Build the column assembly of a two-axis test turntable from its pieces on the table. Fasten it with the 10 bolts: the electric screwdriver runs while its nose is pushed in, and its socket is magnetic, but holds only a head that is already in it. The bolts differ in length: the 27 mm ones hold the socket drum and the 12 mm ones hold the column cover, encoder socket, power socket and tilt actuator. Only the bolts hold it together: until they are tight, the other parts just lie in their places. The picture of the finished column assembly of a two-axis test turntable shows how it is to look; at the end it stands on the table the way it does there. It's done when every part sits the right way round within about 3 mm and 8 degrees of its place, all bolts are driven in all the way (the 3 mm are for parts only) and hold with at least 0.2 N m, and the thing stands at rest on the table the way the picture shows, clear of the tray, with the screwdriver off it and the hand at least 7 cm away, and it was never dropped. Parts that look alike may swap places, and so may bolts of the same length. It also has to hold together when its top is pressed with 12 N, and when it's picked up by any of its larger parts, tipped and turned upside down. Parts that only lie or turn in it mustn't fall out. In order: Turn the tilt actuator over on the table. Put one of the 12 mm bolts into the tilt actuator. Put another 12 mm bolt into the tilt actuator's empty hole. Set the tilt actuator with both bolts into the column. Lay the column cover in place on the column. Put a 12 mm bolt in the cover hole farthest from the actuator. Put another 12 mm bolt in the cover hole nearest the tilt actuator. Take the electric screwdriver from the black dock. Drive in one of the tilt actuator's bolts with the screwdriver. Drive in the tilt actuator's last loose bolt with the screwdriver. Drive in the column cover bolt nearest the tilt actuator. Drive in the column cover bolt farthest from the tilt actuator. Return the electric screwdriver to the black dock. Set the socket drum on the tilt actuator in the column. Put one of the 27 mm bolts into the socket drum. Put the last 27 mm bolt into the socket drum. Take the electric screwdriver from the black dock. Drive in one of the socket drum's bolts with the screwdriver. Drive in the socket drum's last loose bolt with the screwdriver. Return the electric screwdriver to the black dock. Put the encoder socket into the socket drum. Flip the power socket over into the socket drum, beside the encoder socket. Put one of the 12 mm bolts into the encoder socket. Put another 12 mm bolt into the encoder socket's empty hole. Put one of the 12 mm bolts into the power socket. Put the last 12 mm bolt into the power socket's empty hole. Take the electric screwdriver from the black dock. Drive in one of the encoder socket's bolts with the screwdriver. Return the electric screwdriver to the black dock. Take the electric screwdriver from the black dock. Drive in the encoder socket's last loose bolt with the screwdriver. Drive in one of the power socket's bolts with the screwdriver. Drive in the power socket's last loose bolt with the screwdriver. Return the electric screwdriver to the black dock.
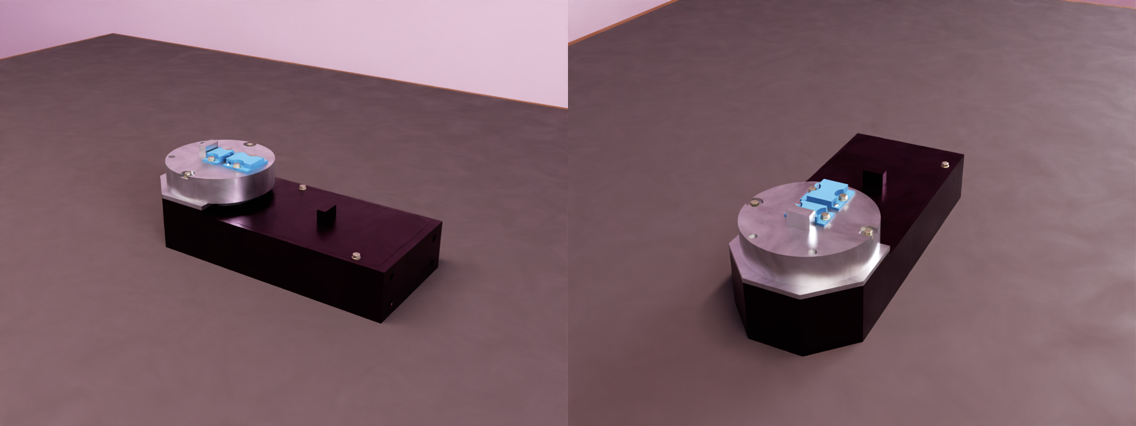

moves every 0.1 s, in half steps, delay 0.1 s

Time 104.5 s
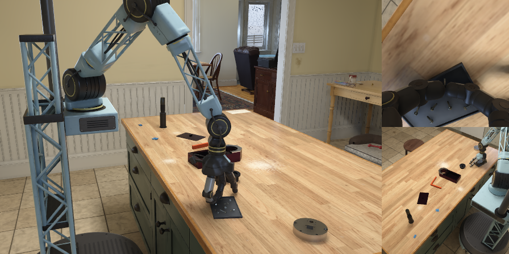C515 R523647540498600496548505587000t500487658i530616664m500510660r470615665e466478551

R500492500498502501500
Ri500498501
Ri500498501
hold
